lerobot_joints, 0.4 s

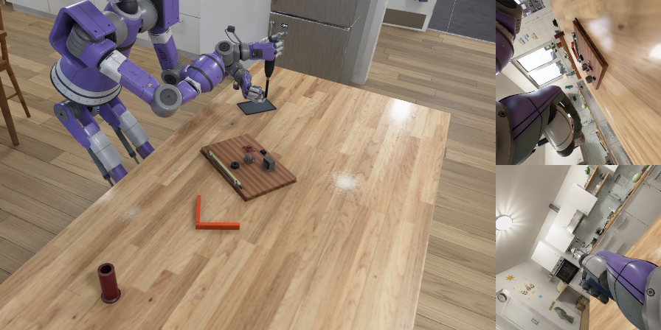R joints 85 -4 -65 89 -24 -46 155, 581 262 1111, 34 94 9, 94 -35 6, 0, tips 65 95 80, 21 36 77, 5 34 74, -11 32 72. L joints 29 15 9 113 68 -48 -129, 570 204 889, 98 7 -19, -7 100 -3, 0, tips 17 -38 106, 19 -51 108, 7 -45 63, -10 -43 56. Torso joints 383. Base. Camera 1054 -1205 1717, -28 74 -62, 91 41 8
{"right_j1.pos": 85.4, "right_j2.pos": -3.9, "right_j3.pos": -64.7, "right_j4.pos": 89.3, "right_j5.pos": -24.0, "right_j6.pos": -46.2, "right_j7.pos": 154.6, "right_grip.pos": 0, "right_thumb_x.pos": 65.3, "right_thumb_y.pos": 95.3, "right_thumb_z.pos": 80.0, "right_index_x.pos": 21.3, "right_index_y.pos": 36.4, "right_index_z.pos": 76.7, "right_middle_x.pos": 4.7, "right_middle_y.pos": 33.9, "right_middle_z.pos": 74.3, "right_ring_x.pos": -10.8, "right_ring_y.pos": 31.6, "right_ring_z.pos": 71.9, "left_j1.pos": 29.5, "left_j2.pos": 14.6, "left_j3.pos": 9.1, "left_j4.pos": 113.4, "left_j5.pos": 68.1, "left_j6.pos": -47.7, "left_j7.pos": -128.7, "left_grip.pos": 0, "left_thumb_x.pos": 17.3, "left_thumb_y.pos": -38.4, "left_thumb_z.pos": 105.8, "left_index_x.pos": 19.2, "left_index_y.pos": -51.0, "left_index_z.pos": 107.6, "left_middle_x.pos": 6.6, "left_middle_y.pos": -44.8, "left_middle_z.pos": 63.0, "left_ring_x.pos": -10.0, "left_ring_y.pos": -42.8, "left_ring_z.pos": 56.1, "t1.pos": 383.5, "forward.pos": 0.0, "left.pos": 0.0, "turn_left.pos": 0.0}

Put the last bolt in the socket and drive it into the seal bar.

{"right_j1.pos": 85.7, "right_j2.pos": -3.9, "right_j3.pos": -64.8, "right_j4.pos": 89.5, "right_j5.pos": -23.3, "right_j6.pos": -46.6, "right_j7.pos": 154.1, "right_grip.pos": 0, "right_thumb_x.pos": 64.2, "right_thumb_y.pos": 95.3, "right_thumb_z.pos": 80.1, "right_index_x.pos": 22.1, "right_index_y.pos": 38.9, "right_index_z.pos": 70.1, "right_middle_x.pos": 4.9, "right_middle_y.pos": 37.3, "right_middle_z.pos": 67.6, "right_ring_x.pos": -10.9, "right_ring_y.pos": 33.5, "right_ring_z.pos": 66.9, "left_j1.pos": 29.4, "left_j2.pos": 14.4, "left_j3.pos": 8.9, "left_j4.pos": 113.1, "left_j5.pos": 68.2, "left_j6.pos": -47.4, "left_j7.pos": -129.1, "left_grip.pos": 1, "left_thumb_x.pos": 18.3, "left_thumb_y.pos": -45.5, "left_thumb_z.pos": 102.8, "left_index_x.pos": 20.2, "left_index_y.pos": -46.0, "left_index_z.pos": 104.6, "left_middle_x.pos": 6.6, "left_middle_y.pos": -44.6, "left_middle_z.pos": 63.2, "left_ring_x.pos": -10.0, "left_ring_y.pos": -42.7, "left_ring_z.pos": 55.9, "t1.pos": 383.5, "forward.pos": -0.1, "left.pos": -0.1, "turn_left.pos": 0.0}
